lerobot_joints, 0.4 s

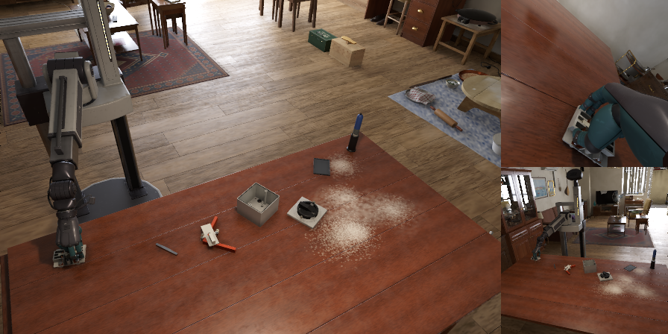R joints 16 71 80 1 -34 -2, 668 -157 791, 0 -1 -100, 97 -24 0, 33, tips 15 25 121, 24 73 123, 6 73 122, -8 29 64, -17 31 57. Torso joints 678. Base. Camera 1652 -25 1919, -65 38 -66, 47 88 3
{"j1.pos": 15.7, "j2.pos": 70.6, "j3.pos": 80.0, "j4.pos": 1.3, "j5.pos": -33.8, "j6.pos": -2.4, "grip.pos": 35, "thumb_x.pos": 14.7, "thumb_y.pos": 24.7, "thumb_z.pos": 121.5, "index_x.pos": 23.6, "index_y.pos": 72.6, "index_z.pos": 122.8, "middle_x.pos": 5.8, "middle_y.pos": 72.8, "middle_z.pos": 122.3, "ring_x.pos": -7.8, "ring_y.pos": 28.8, "ring_z.pos": 64.3, "little_x.pos": -17.1, "little_y.pos": 30.6, "little_z.pos": 57.1, "t1.pos": 677.9, "forward.pos": 0.0, "left.pos": 0.0, "turn_left.pos": 0.0}

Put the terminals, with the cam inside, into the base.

{"j1.pos": 15.8, "j2.pos": 71.1, "j3.pos": 78.7, "j4.pos": 1.4, "j5.pos": -34.3, "j6.pos": -2.6, "grip.pos": 19, "thumb_x.pos": 18.8, "thumb_y.pos": 55.3, "thumb_z.pos": 109.4, "index_x.pos": 22.2, "index_y.pos": 56.7, "index_z.pos": 119.7, "middle_x.pos": 5.4, "middle_y.pos": 57.8, "middle_z.pos": 117.4, "ring_x.pos": -7.7, "ring_y.pos": 28.5, "ring_z.pos": 63.4, "little_x.pos": -16.1, "little_y.pos": 30.7, "little_z.pos": 58.1, "t1.pos": 677.9, "forward.pos": 0.0, "left.pos": -0.2, "turn_left.pos": 0.0}
